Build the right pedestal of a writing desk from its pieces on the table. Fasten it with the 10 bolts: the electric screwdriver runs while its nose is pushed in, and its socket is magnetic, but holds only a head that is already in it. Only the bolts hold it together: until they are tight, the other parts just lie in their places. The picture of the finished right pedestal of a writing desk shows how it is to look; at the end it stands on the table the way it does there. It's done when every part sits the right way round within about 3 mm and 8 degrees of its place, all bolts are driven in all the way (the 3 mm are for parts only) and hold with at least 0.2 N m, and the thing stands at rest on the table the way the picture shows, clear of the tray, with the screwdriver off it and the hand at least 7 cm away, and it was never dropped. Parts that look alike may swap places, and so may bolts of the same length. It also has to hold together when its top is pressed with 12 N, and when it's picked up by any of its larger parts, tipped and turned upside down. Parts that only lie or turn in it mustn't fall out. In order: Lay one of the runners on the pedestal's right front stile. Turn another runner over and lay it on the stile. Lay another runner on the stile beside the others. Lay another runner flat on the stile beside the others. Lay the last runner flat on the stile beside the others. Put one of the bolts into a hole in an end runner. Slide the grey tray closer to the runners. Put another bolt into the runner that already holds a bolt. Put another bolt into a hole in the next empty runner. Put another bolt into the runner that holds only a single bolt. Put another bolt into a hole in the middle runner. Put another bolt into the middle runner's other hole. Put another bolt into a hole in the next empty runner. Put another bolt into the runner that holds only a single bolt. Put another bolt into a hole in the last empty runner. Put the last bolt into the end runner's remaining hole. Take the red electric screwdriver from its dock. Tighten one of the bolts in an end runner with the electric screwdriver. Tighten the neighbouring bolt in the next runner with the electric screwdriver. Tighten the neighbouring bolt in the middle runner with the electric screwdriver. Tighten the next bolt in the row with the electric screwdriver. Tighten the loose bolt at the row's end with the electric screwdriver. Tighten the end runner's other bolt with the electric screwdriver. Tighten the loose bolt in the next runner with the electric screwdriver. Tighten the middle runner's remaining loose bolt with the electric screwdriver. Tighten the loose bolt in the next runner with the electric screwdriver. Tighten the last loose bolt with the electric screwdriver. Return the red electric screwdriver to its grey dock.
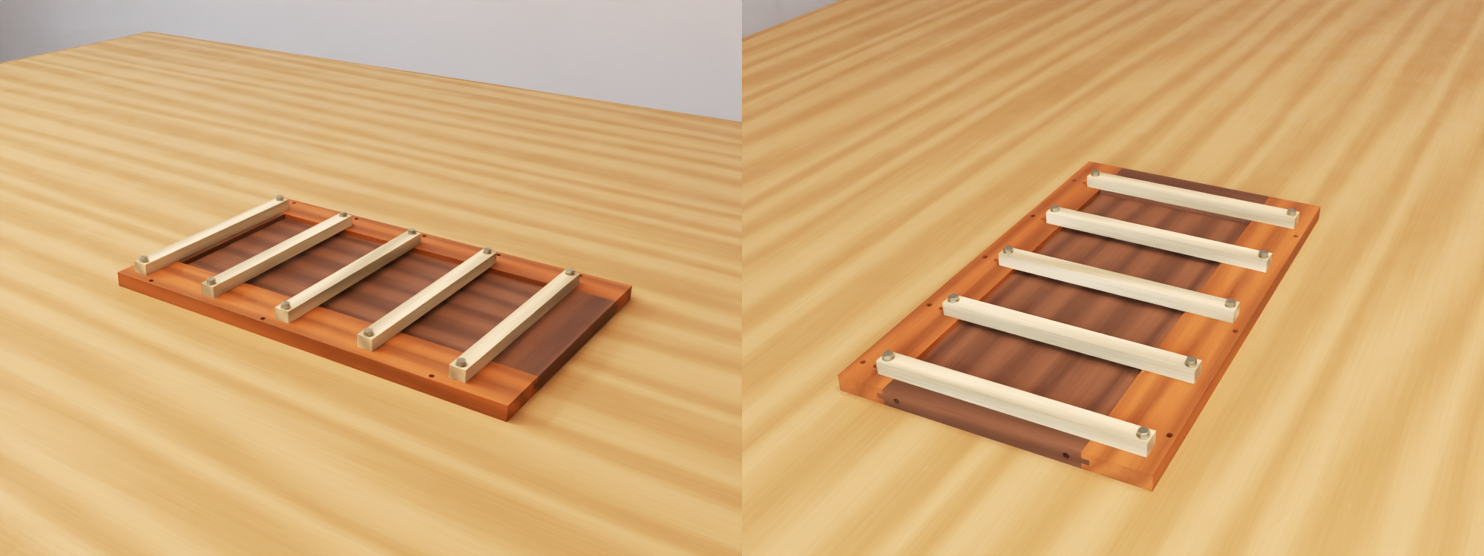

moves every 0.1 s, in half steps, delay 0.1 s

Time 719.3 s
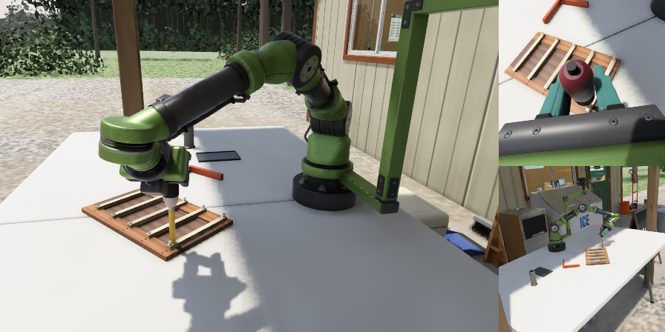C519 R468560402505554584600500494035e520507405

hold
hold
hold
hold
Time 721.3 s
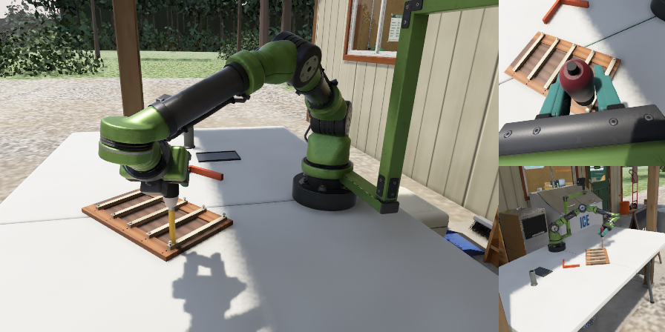C519 R468560402505554584600500494035e520507405

hold
hold
hold
hold
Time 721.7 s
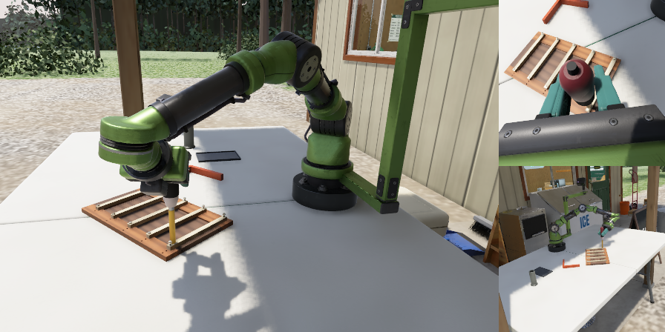C519 R468560402505554584600500494035e520507405

hold
hold
hold
hold
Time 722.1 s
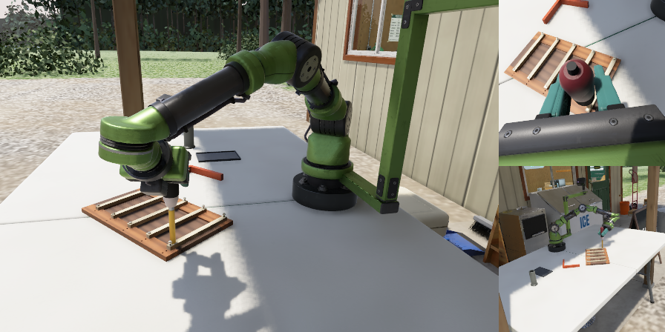C519 R468560402505554584600500494035e520507405

hold
hold
hold
hold
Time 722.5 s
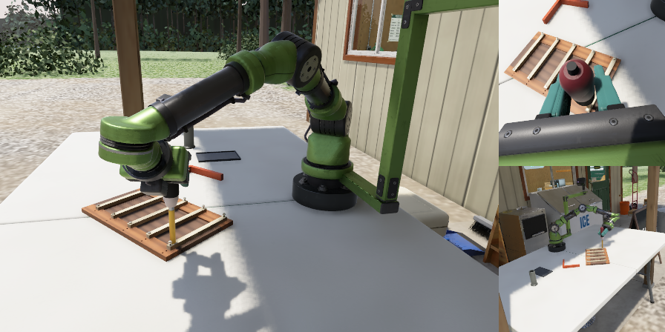C519 R468560402505554584600500494035e520507405

hold
hold
hold
hold
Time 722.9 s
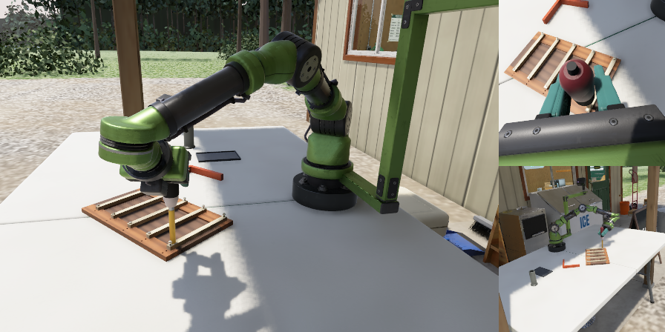C519 R468560402505554584600500494035e520507405

hold
hold
hold
hold
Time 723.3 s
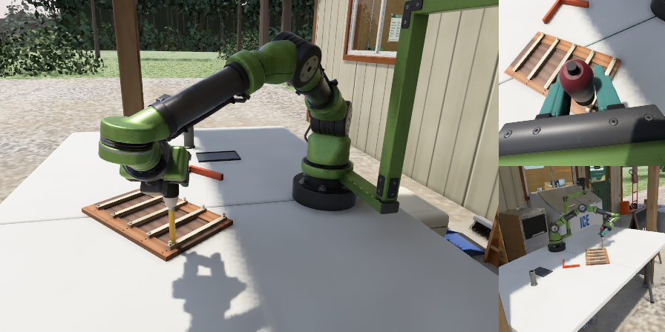C519 R468560402505554584600500494035e520507405

hold
hold
hold
hold
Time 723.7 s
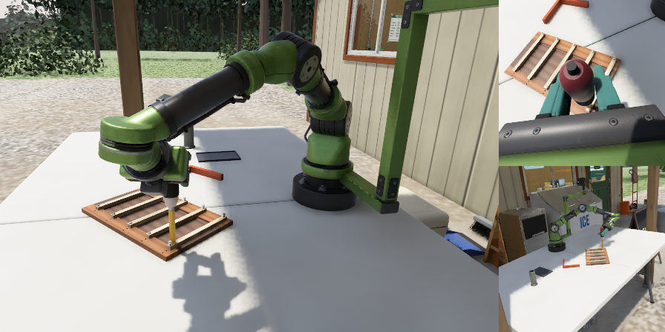C519 R468560402505554584600500494035e520507405

hold
hold
hold
hold
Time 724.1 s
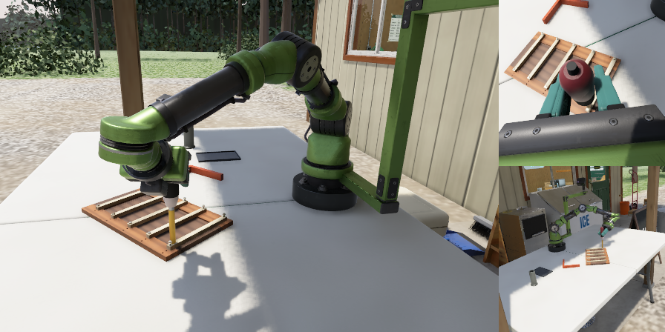C519 R468560402505554584600500494035e520507405

hold
hold
hold
hold
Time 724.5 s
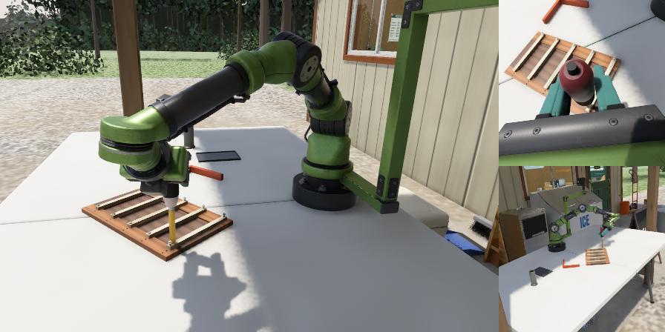C519 R468560402505554584600500494035e520507405

hold
hold
hold
hold
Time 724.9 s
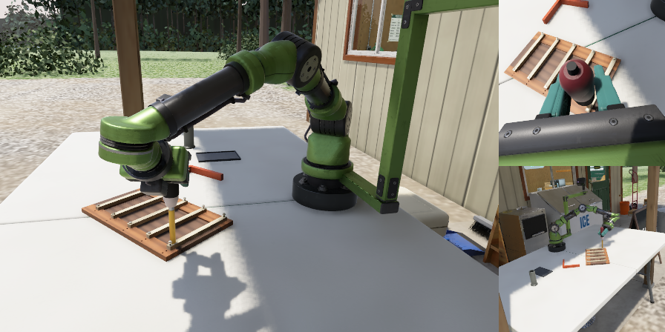C519 R468560402505554584600500494035e520507405

hold
hold
hold
hold
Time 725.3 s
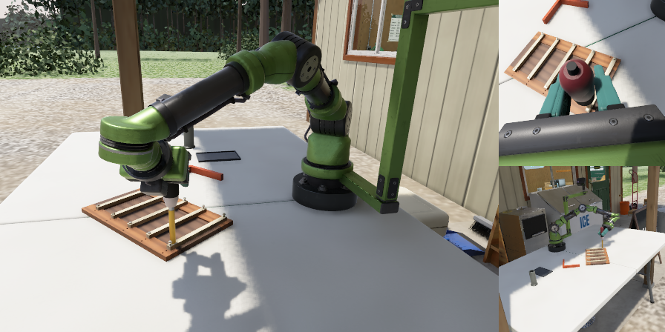C519 R468560402505554584600500494035e520507405

hold
hold
hold
hold
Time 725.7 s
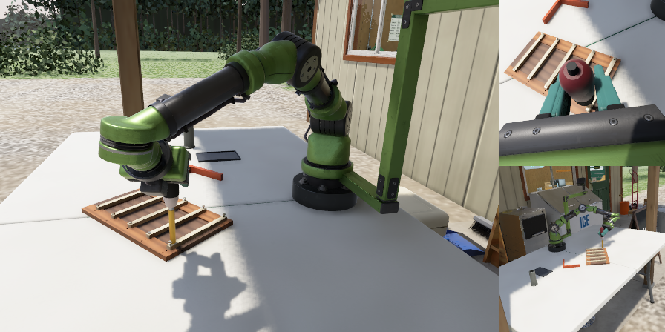C519 R468560402505554584600500494035e520507405

hold
hold
hold
hold
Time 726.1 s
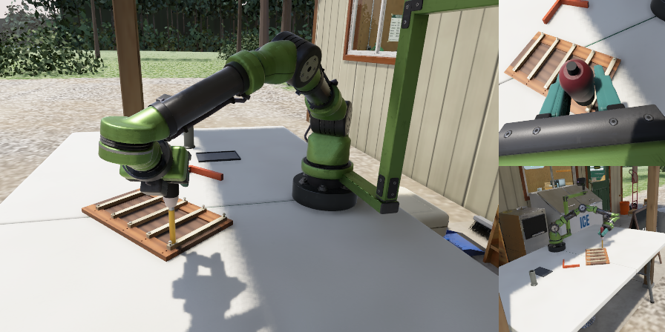C519 R468560402505554584600500494035e520507405

hold
hold
hold
hold
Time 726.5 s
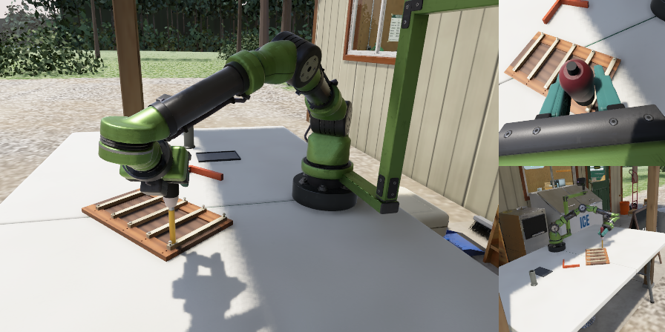C519 R468560402505554584600500494035e520507405

hold
hold
hold
hold
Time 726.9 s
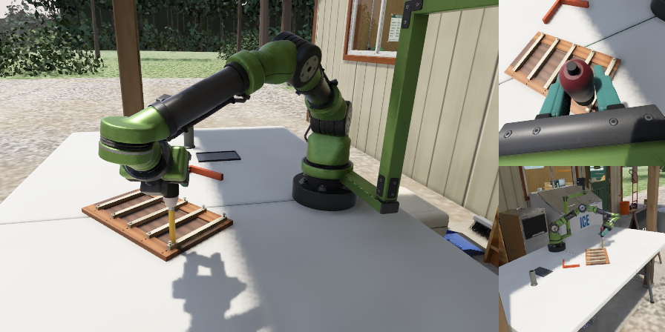C519 R468560402505554584600500494035e520507405

hold
hold
hold
hold
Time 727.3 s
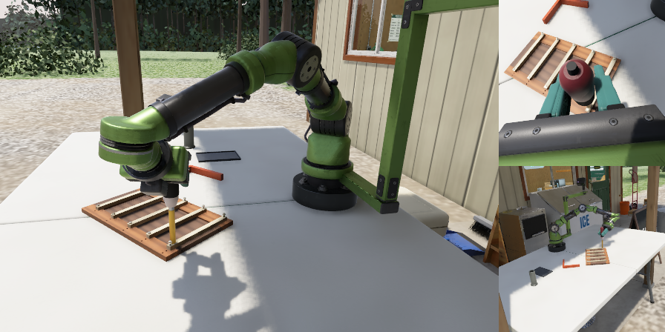C519 R468560402505554584600500494035e520507405

hold
hold
hold
hold
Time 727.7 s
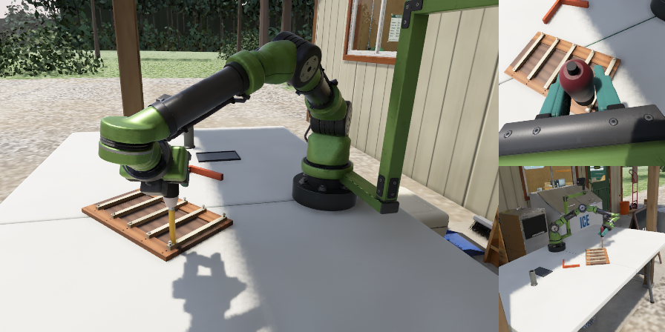C519 R468560402505554584600500494035e520507405

hold
hold
hold
hold
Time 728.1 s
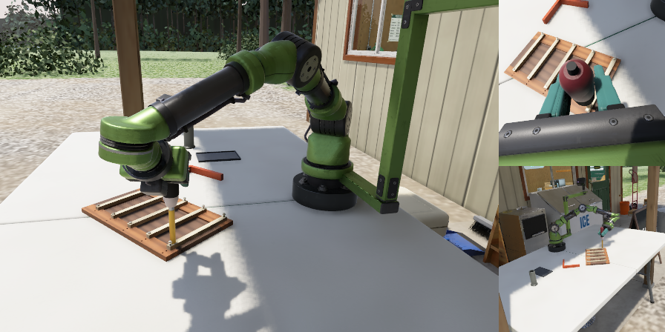C519 R468560402505554584600500494035e520507405

hold
hold
hold
hold
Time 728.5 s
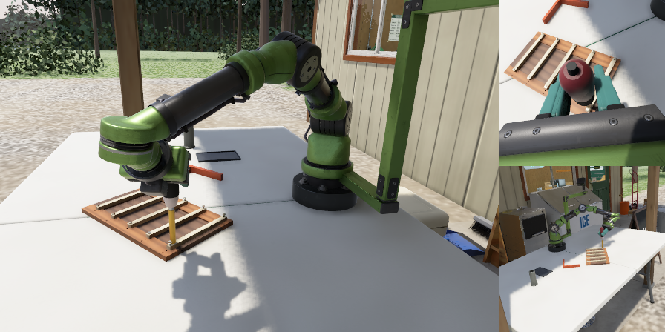C519 R468560402505554584600500494035e520507405

hold
hold
hold
hold
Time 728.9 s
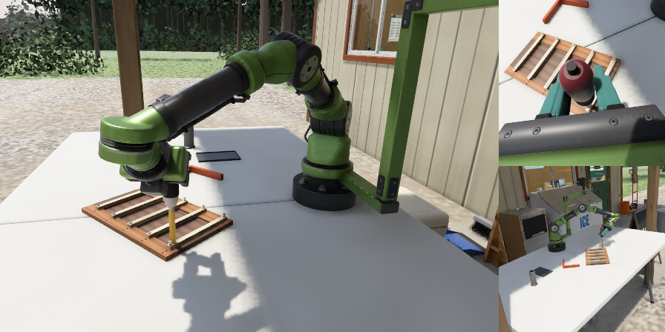C519 R468560402505554584600500494035e520507405

hold
hold
hold
hold
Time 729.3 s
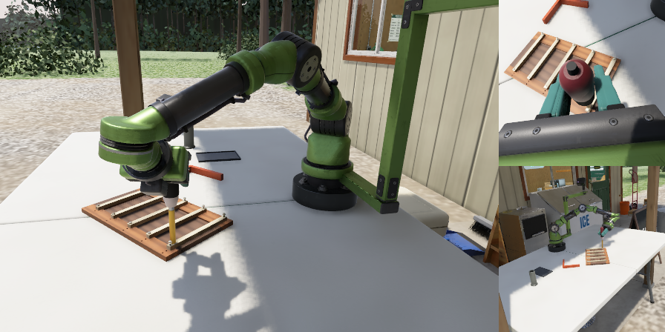C519 R468560402505554584600500494035e520507405

hold
hold
hold
hold
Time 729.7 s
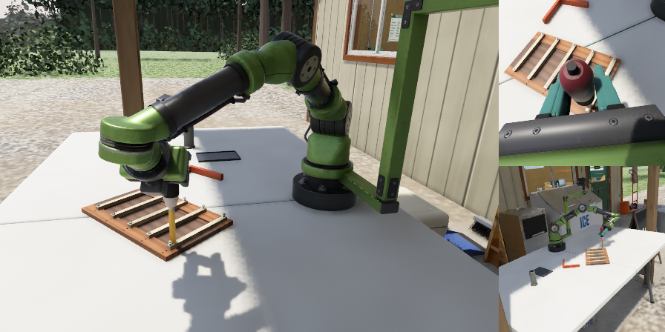C519 R468560402505554584600500494035e520507405

hold
hold
hold
hold
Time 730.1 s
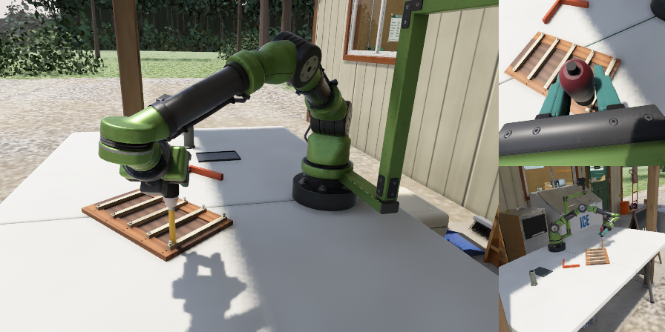C519 R468560402505554584600500494035e520507405

hold
hold
hold
hold
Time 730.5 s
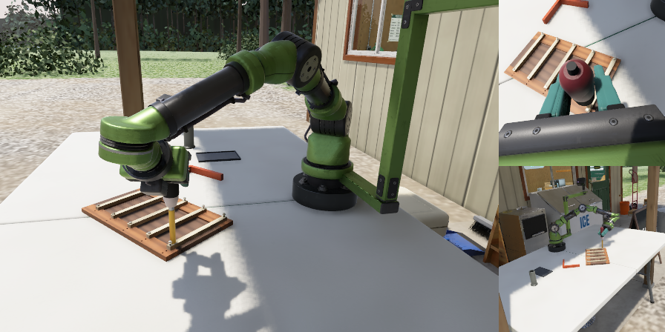C519 R468560402505554584600500494035e520507405

hold
hold
hold
hold
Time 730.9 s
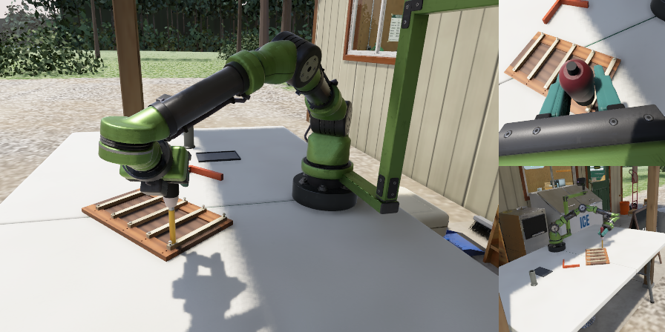C519 R468560402505554584600500494035e520507405

hold
hold
hold
hold
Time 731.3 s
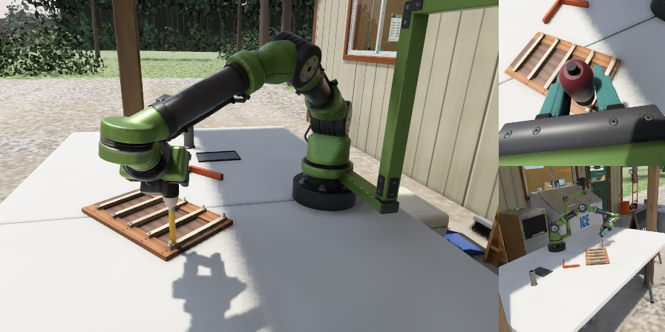C519 R468560402505554584600500494035e520507405

hold
hold
hold
hold
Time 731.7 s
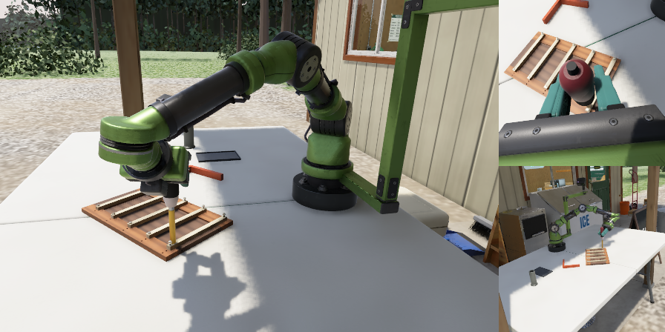C519 R468560402505554584600500494035e520507405

hold
R500504502
R500500502
R500496500
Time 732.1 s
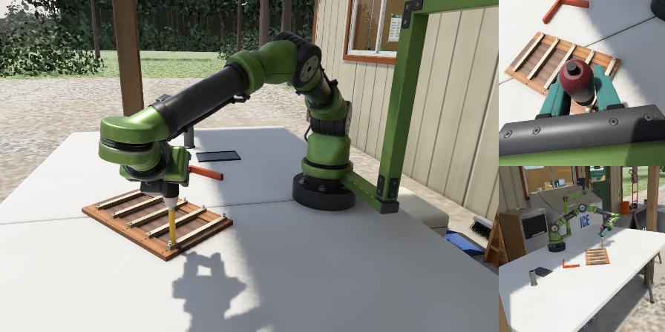C519 R468560402505554584600500494035e520507405

R500496500
R500494502
R500492502
R500490502
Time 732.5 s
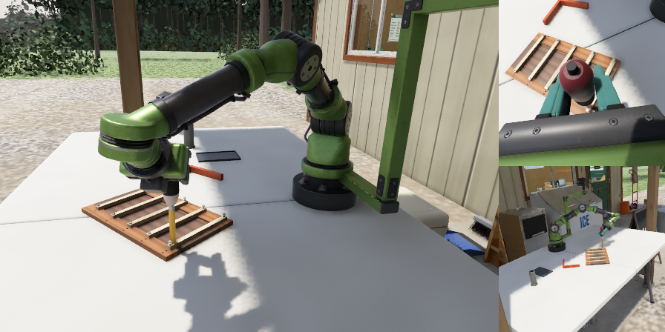C519 R468559402505554584600500494035e520506405

R500490500
R500488500
R500486500
R498484502498500500500
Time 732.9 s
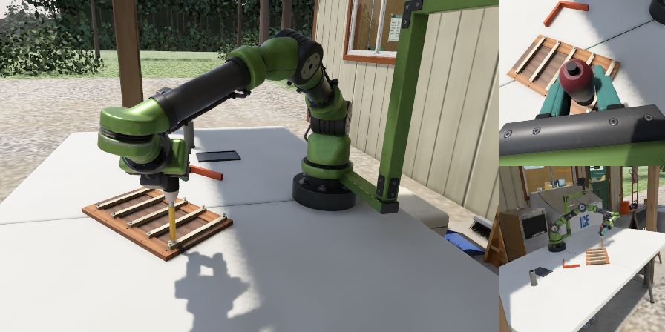C519 R468557402505554584600500494035e520505405

R497484505494500499500
R494488509493500496500
R492492509493500496500
R492494509492500498500
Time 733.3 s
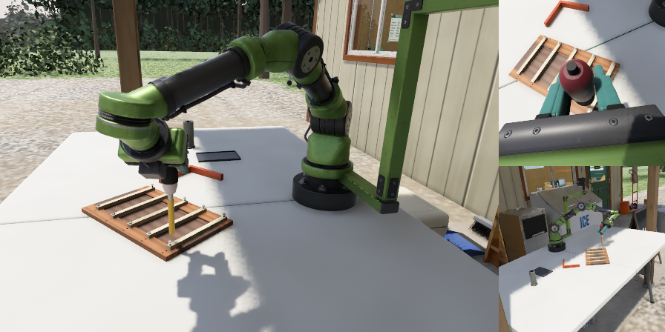C519 R467554403505557582600499494035e520503407

R495494507492500498500
hold
hold
R500500502
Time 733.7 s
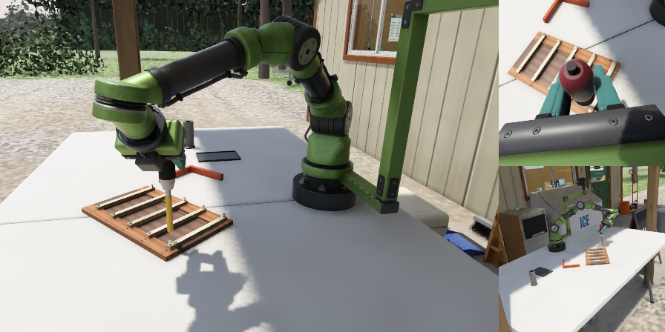C519 R466553405507561579600497494035e519500409

hold
hold
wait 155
R500500498
R500506492
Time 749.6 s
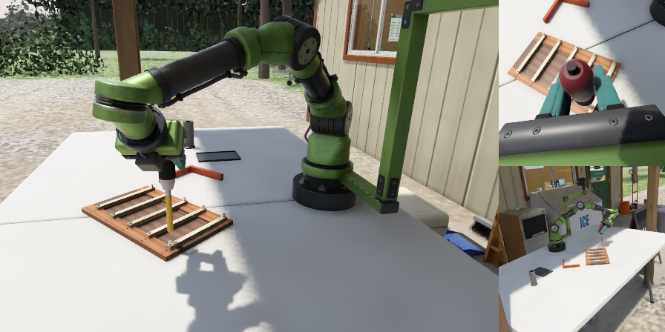C519 R466553405507561579600497494035e519500409

R500510490
R500510490
R500508490
R502506492
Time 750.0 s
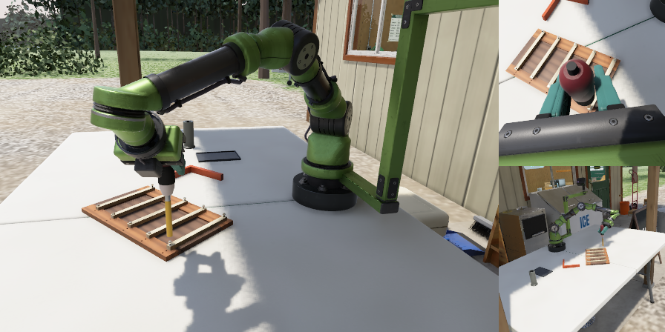C519 R466555403507561579600497494035e519502408

R501504496
hold
hold
hold
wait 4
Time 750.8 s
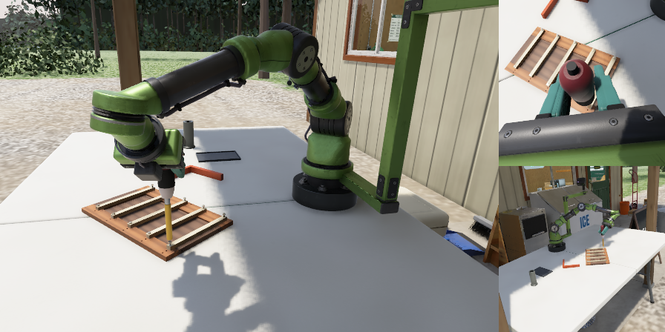C519 R466556402506561579600497494035e519503407

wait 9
R500500500
R500502500
R500504500
R500504500
R500504498
R500504498
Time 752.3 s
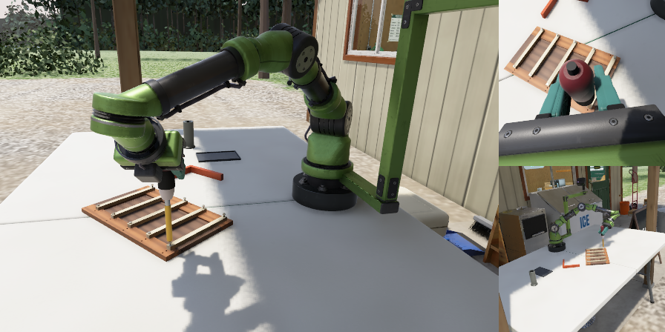C519 R466557402507561579600497494035e518503407

hold
R500504500
hold
R500506502
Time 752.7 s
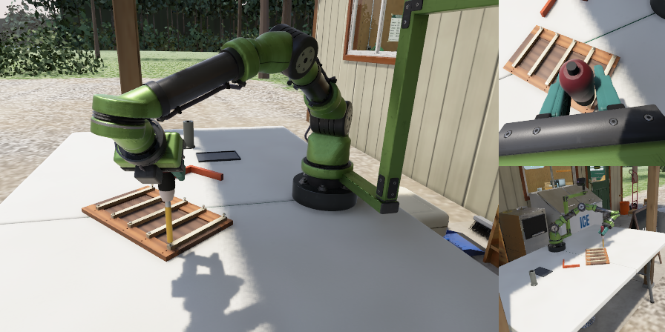C519 R466557402507561579600497494035e518504407

hold
R500506502
hold
hold
